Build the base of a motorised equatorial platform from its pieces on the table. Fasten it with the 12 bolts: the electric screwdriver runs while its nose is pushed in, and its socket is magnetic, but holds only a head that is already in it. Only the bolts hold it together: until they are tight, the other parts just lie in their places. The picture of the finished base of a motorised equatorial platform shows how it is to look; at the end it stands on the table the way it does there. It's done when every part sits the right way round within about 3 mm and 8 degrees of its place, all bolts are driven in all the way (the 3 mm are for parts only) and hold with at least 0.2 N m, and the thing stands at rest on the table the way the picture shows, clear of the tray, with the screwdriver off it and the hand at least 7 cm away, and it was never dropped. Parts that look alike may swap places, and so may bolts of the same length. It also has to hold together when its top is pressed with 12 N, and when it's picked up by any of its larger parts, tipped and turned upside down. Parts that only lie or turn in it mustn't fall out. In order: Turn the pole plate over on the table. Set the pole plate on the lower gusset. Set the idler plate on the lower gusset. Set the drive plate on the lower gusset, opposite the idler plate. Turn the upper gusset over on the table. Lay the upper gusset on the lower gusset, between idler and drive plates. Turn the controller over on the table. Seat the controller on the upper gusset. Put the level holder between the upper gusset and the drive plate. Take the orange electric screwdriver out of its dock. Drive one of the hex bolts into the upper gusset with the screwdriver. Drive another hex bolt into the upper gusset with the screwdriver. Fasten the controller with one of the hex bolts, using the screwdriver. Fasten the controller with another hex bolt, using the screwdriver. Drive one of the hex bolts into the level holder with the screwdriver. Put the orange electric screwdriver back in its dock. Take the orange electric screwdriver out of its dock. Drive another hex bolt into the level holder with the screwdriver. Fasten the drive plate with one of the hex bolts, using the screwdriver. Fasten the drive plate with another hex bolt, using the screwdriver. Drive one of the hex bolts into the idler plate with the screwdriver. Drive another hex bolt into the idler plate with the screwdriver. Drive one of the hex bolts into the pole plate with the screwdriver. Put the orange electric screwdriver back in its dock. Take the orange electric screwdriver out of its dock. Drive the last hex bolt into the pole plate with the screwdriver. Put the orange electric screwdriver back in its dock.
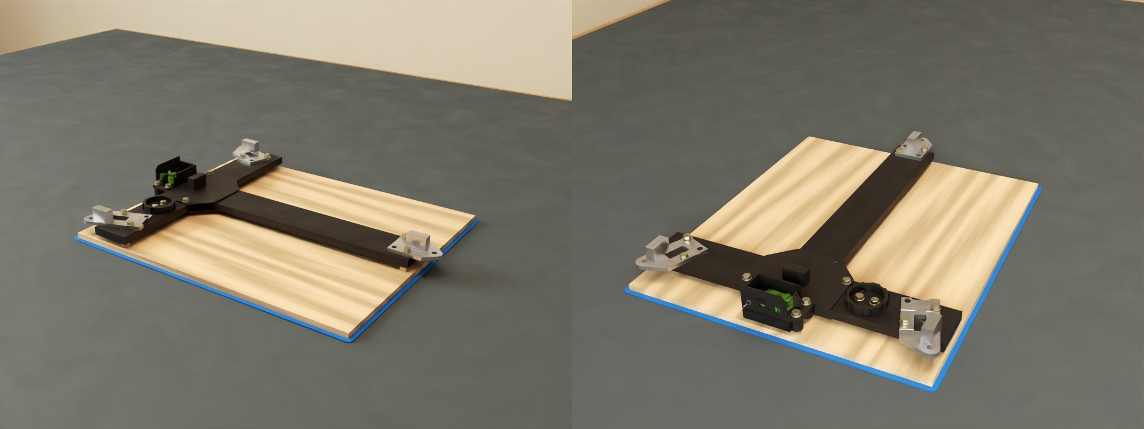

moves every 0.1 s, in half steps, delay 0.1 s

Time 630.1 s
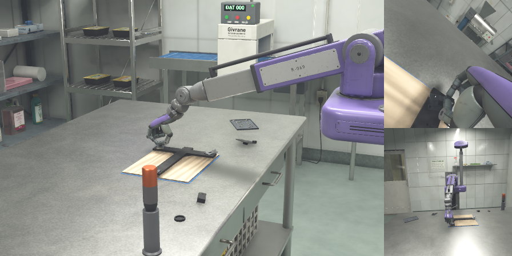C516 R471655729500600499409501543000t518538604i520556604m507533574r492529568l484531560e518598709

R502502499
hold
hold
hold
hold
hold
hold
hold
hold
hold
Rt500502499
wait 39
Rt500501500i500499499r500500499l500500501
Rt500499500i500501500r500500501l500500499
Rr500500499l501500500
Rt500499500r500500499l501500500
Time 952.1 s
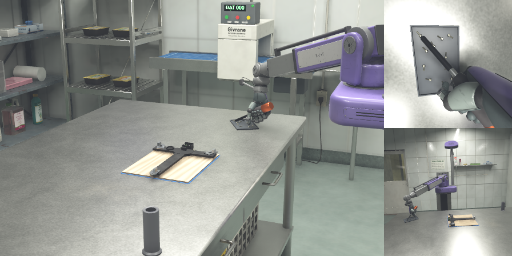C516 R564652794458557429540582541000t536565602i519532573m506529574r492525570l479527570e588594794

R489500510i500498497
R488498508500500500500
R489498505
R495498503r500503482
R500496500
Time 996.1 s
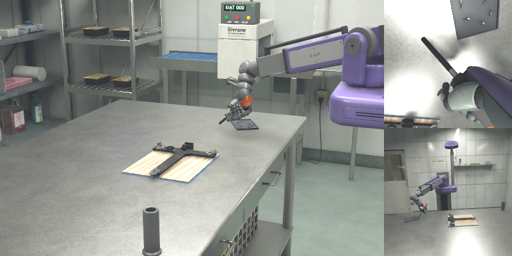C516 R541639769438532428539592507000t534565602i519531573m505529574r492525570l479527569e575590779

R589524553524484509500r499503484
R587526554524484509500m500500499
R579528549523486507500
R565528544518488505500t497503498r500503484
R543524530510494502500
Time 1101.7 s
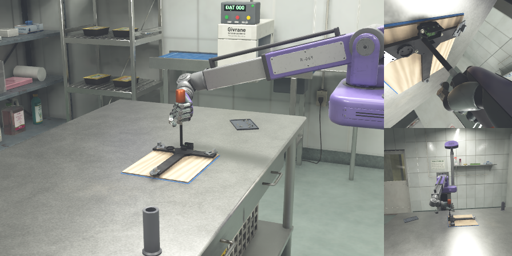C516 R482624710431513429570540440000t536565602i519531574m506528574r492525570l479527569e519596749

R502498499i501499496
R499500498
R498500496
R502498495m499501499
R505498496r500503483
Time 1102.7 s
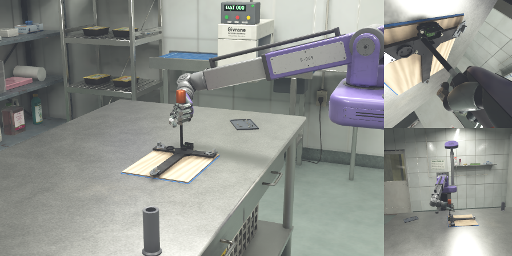C516 R482624709431514429570540441000t536565602i519531574m505529574r492525570l479527569e519596748

R497500504
R496500500t498501500i501500496
R496500497
R501500497
R503500496
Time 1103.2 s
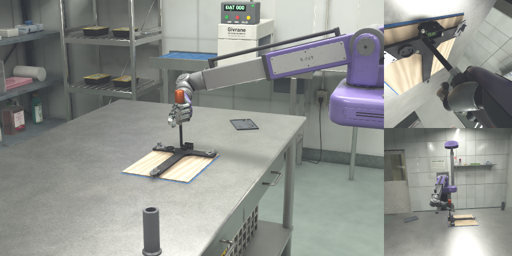C516 R481625709431515429570539440000t536565602i519532573m506529574r492525570l479527569e518596748

hold
R502502499m500499499
R503504501t497502499
R501504502
R500504500l504501482
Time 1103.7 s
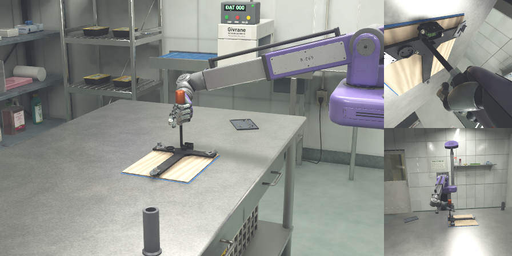C516 R481625709431515429570540441000t536565602i519532573m506528574r492525570l479527569e518596748

Rt497502499
hold
R501504502i500499496
Rt497502499
hold
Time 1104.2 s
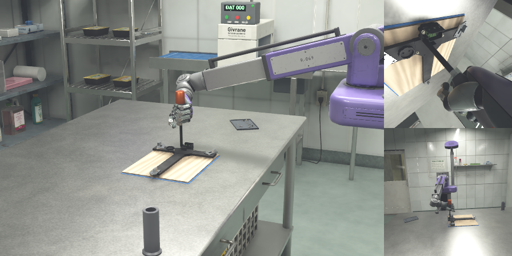C516 R481625709431515429570540441000t535565602i519532573m506528574r492525570l479527569e518596748

Rt497503499i501499496m499500499
hold
Rm500501499
R502504499t497503498r501503483
hold
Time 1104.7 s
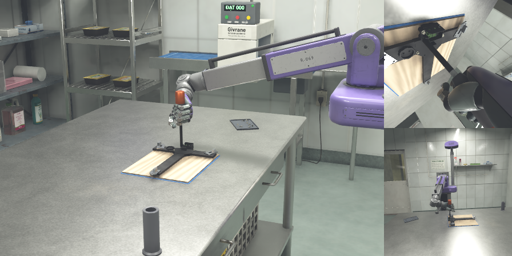C516 R481625709431515429570540441000t534565602i519531573m505529574r492525570l479527569e518596748

hold
hold
Ri502499496m500500499
R501504502r500503483
hold
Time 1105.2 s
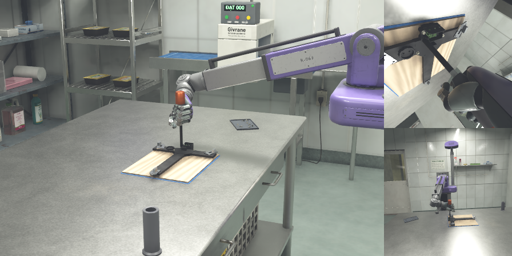C516 R481626709432515429570540441000t534565602i519531573m505529574r492525570l479527569e518596748

hold
hold
hold
hold
Rm500499499
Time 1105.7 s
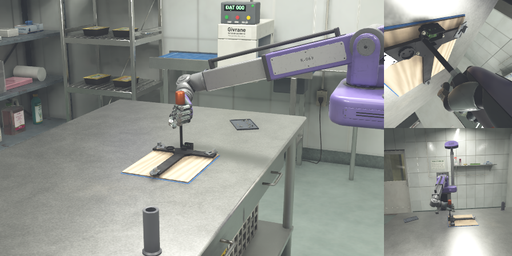C516 R481626709431515429570540441000t534565602i519531574m505529574r492525570l479527569e518597748

R503504501
hold
R501504502
hold
Rm501500499
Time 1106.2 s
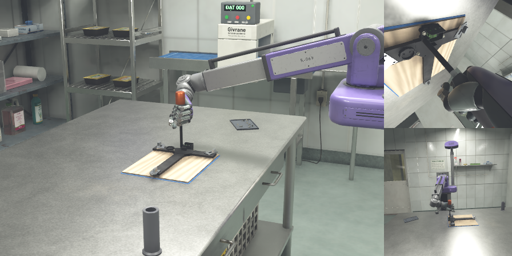C516 R481626709431515429570540441000t534565602i519531574m505528574r492525570l479527569e518597748

R503504501
Rl503501483
R501504502
R501504502t498503499
hold
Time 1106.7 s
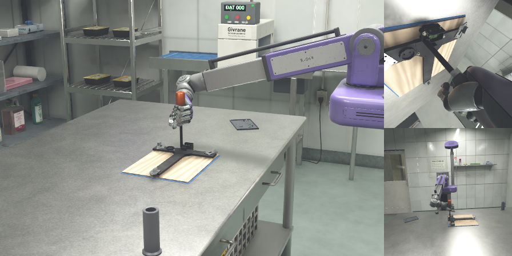C516 R481626709431515429570540441000t534565602i519531574m506528574r492525570l479527569e518597748

R503504501m500501499
hold
Rt498504498m499501499
R501504502l504501482
hold
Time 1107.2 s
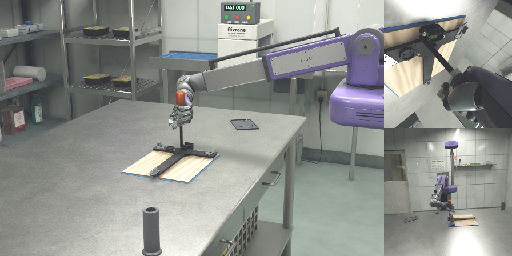C516 R482626709431515429570540441000t535565602i519531574m505529574r492525570l479527569e518597748

Rm500500499
hold
hold
Rt498504498
Rm500499499
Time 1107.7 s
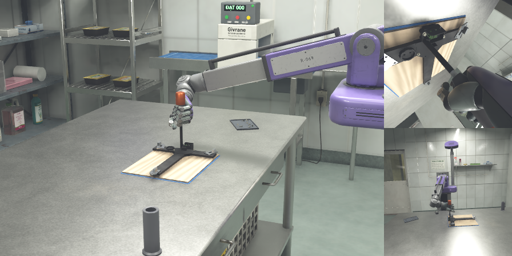C516 R482626709432515428570540441000t535565602i519531574m505529574r492526570l479527569e518597748

hold
Rt498504497
hold
R501504502
hold
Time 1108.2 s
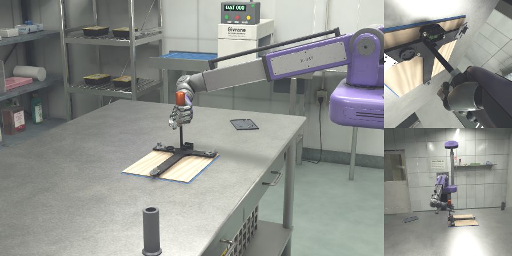C516 R481626709432515429570540441000t536566601i519531574m505528574r492525570l479527569e518597748

hold
Rt498503498
Ri501499496m501500499
hold
Rt499502499
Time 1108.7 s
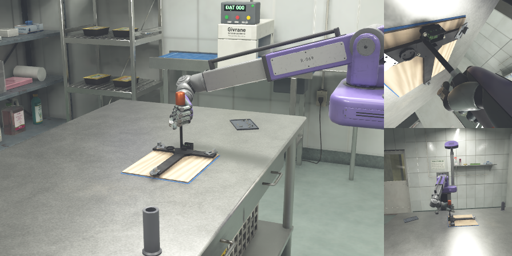C516 R481626709431515429570540441000t536566601i519531574m506529574r492525570l479527569e518597748

hold
hold
hold
Rm500501499
hold
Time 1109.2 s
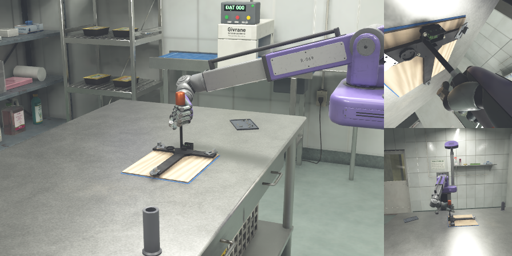C516 R481626709431515429570540441000t536566601i519531574m506529574r492525570l479527569e518597748

Rt498502500m499501499
hold
Ri500499496
hold
Rm500500498
hold
Rm500499498
hold
Rt498503498
hold
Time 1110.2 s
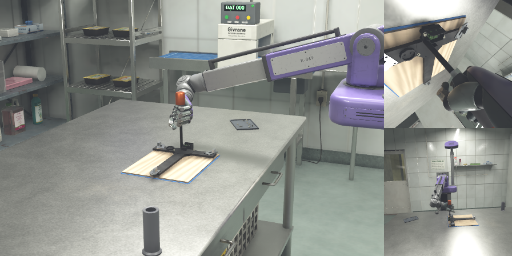C516 R481626709431515429570540441000t536565601i519531574m506529574r492525570l479527569e518597748

Rm501500499
hold
hold
Ri501499496
hold
Rm500500499
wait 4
Rm499500499
hold
hold
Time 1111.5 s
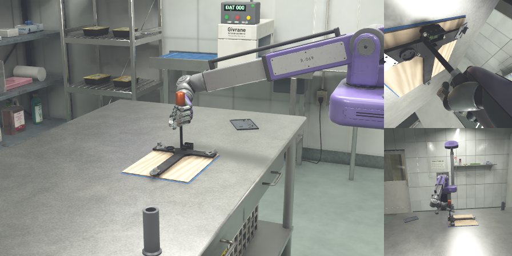C516 R481626709431515429570540441000t536565601i519531574m505529574r492525570l479527569e518597748

hold
hold
hold
Rm501500499
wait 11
Rm499500500
R503498501
R504490503
R507486506499500503500m500500499
R514484511500500504500
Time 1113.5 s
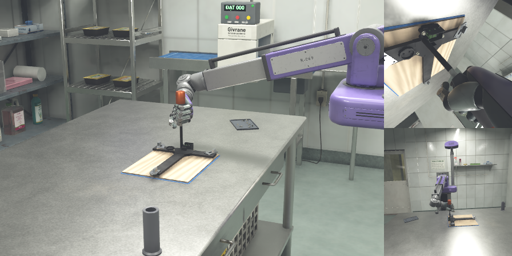C516 R482625710431514429570540441000t536565601i519531574m505529574r492525570l479527569e518597748

R528482518506500508500
R548486526517498512500
R566492537526496517500t498501500
R580500546530496517500t498500500i501500494m501500497r501503483
R583508549532496516500i501499493r501504482
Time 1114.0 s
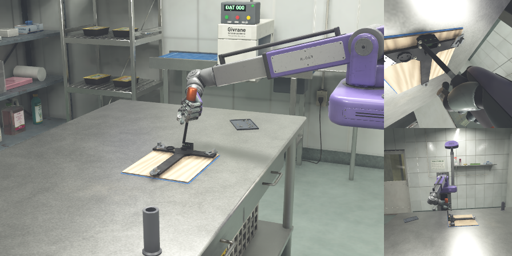C516 R491622714431509428563556447000t536565602i519532578m505529577r491525571l479527569e528593750

R591518561538494511500i501499488
R589516562538492511500r501503483
R580518553537490513500t498501500i501499491
R580520553536488514500m500500497
R583522558535486512500i501499491
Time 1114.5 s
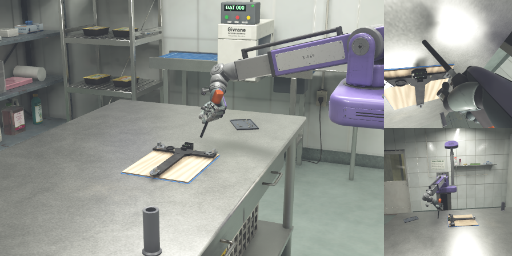C516 R513628729434518427554579470000t535565602i519532575m506529575r492525571l479527569e550588755

R582522561532484511500i501499490
R581524563534482511500t497501500r500502482
R580524566533482509500t497502500
R579522569529480506500i500499490
R578522571529480504500i500499489m500499497
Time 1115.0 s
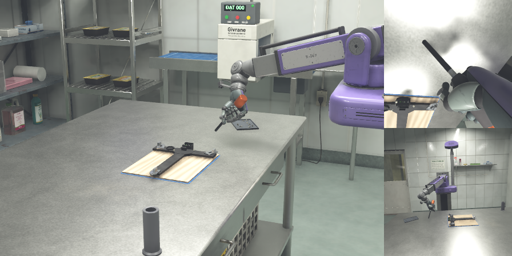C516 R535635746442531425546589501000t535565602i520532575m506529574r492525571l479527569e568587761

R576522570529480504500
R574522571528478502500t497502499
R572522572526478499500l504501483
R570520573526476499500i501499489m500500496
R572520577523476498500i501499488
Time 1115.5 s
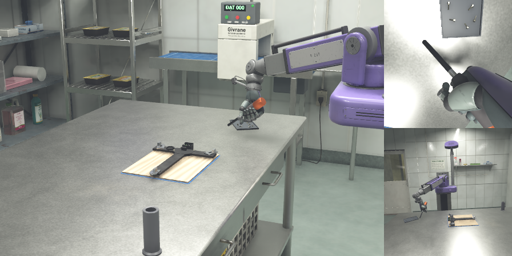C516 R555642765456546423539587530000t535565602i519532575m506529574r492525571l479527569e581587771

R570518577522476496500r499502482
R569516580522476494500
R566514579522474494500
R565512580521474492500t497502498
R561510577518474491500i501499487
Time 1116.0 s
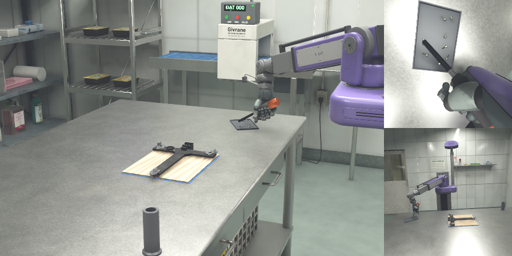C516 R573647785474560425531579553000t535565602i519532575m506529574r491525571l479527569e591588784

R555508569514476493500l503501483
R543510553510484493500
R526514532r500503482
R512514516t497502500
hold
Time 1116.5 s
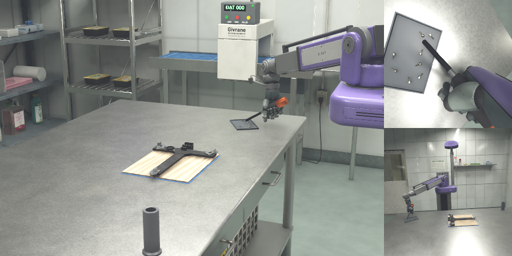C516 R585652800488567427526573563000t534566601i519532574m506529574r492525571l479527569e596590795

Ri501499486
R502498499
hold
hold
hold
Rt498502500i501498486
hold
hold
Rr501503482
Rt497503498i501499485
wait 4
Rt498503498r500502482
hold
Rm499500497
hold
Rl504501483
Rt498502499
Ri502499484
Rt499502499m500500497r500502482
hold
Rm501501497
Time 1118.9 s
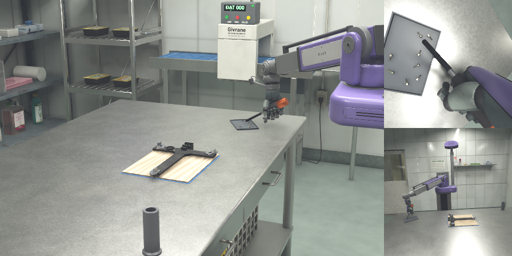C516 R585652800488568427526573563000t536565601i520531574m506529574r492525571l479527569e597591795

hold
hold
Ri501499484l503501483
Rm500500497
Rr499502482
hold
hold
Rt499502499i500499484
hold
hold
Rm500499497
Rr500503482
hold
hold
hold
hold
Rt498502500
hold
hold
hold
hold
hold
Rt499503498m499500497
Rr500503482
Ri501499485
hold
hold
Rm500500497
Rt498503498
Rm501501497
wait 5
Rm500500497
hold
hold
Ri501500485
hold
hold
Rm500499497
Rt498502499l504501484
hold
hold
hold
R498500501501500502500
R497504504506500508500
R496506506509500509500i500499485
R497506504504500505500m499500497l503501484
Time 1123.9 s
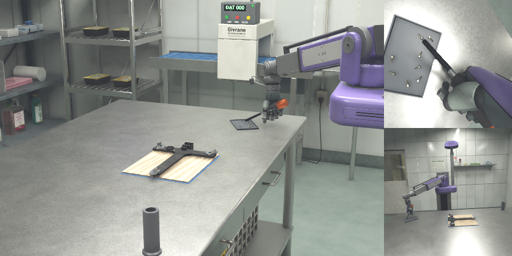C516 R584653801485569429523572565000t536566601i519531573m506529574r492525571l479527569e598591795

R494506505
R488502508t498502500
R485500510
R480498509m500500497
R478498510
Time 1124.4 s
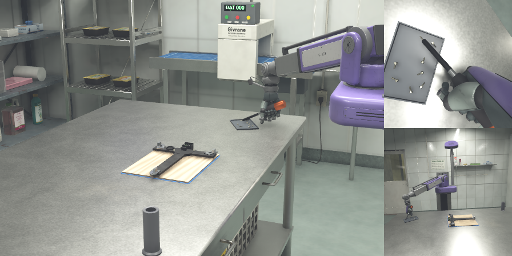C516 R581655803484569430522572566000t536565602i519531573m505529574r492525571l479527569e597593796

R480498509
R487500510500496500500m501500497
R498500514500488500500t498503498
R506498517499482498500i501499486
R509498520501478497500
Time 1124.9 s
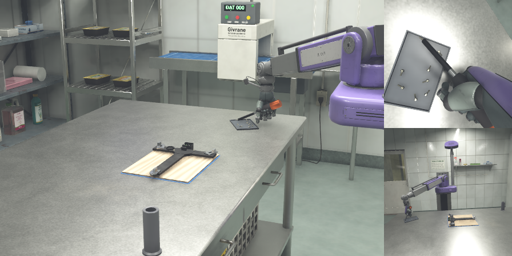C516 R578655806488569429518572567000t536565602i519531573m506529574r492525571l479527569e593593799

R508498521501478497500
R507496519499480498500t499503498
R501496515499484498500
R487498506m500501497
R479498499
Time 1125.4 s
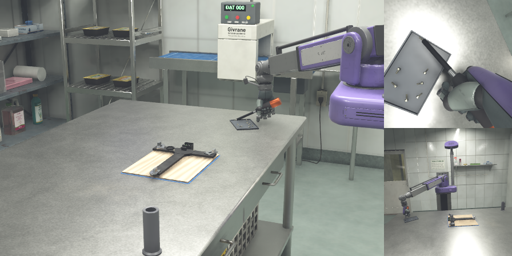C516 R579654811501569428506572569000t536565601i519531573m506529574r492525571l479527569e591593805

R480496496502500499500
R486496498
Rl503501483
hold
R504496498
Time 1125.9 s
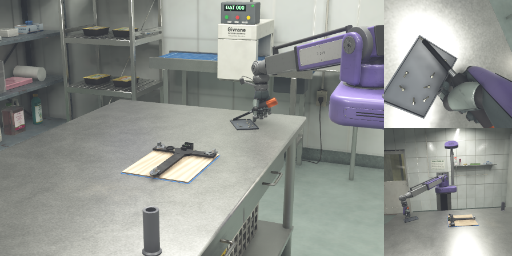C516 R576654811501569428506572569000t536565601i519531573m506529574r492525571l479527569e588593805

R508494498m499500497
R508492498
R505492497
hold
hold
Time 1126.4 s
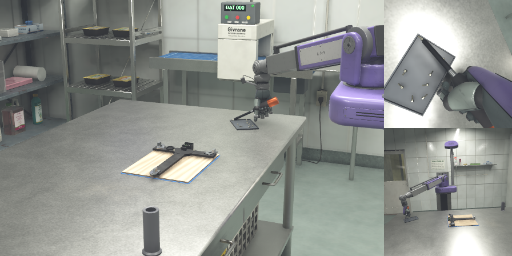C516 R577654810501569428506572569000t536565601i519531573m505529574r492525571l479527569e589592805

Rm500499497
hold
hold
Rm501500497
hold
Ri501499487
Rt498502499
hold
hold
hold
Rl504501483
hold
hold
hold
Rm499500498
hold
hold
hold
hold
Rl503500483
hold
Rm501500498
hold
Ri500500487
hold
hold
hold
Rt498502499
Rm500501497
hold
hold
Ri501499488
hold
hold
Rm499500497
hold
Rl504501482
hold
hold
Rm500499497
hold
hold
Rm501500498
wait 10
Rm499500497
hold
hold
hold
Rl503500482
hold
hold
Rm501500498
hold
hold
Ri501499489
hold
Rr499503483
hold
hold
Rt498502500
Rr500503483
Ri501498489m499500497
R500496500500500500500l504501482
R502496504495498503500
R505496506487496506500t498503498
R507498510480494509500
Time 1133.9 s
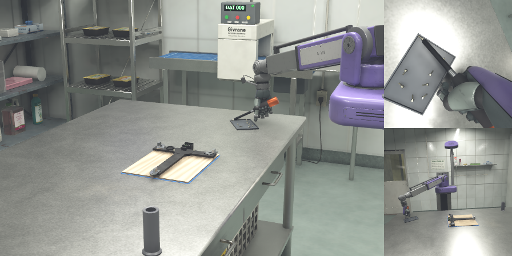C516 R577653811501567426505574567000t536565603i519531574m505529574r492525571l479527569e589592806

R508498512477494511500
R506498513479494512500m501500497
R504498509485496510500t498503498
R498500496491506504500
R489502485496514502500
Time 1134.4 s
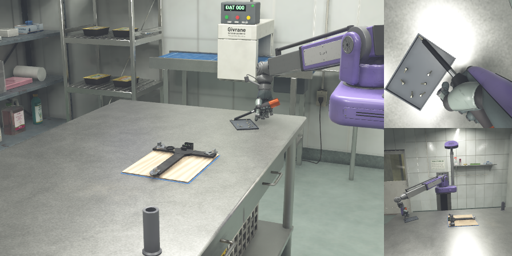C516 R578653813498552415495585552000t536565602i519531574m506529574r492525571l479527569e593597818

R490502485500512500500
R496502491
R499500498i500499488
R498498501
R496498500
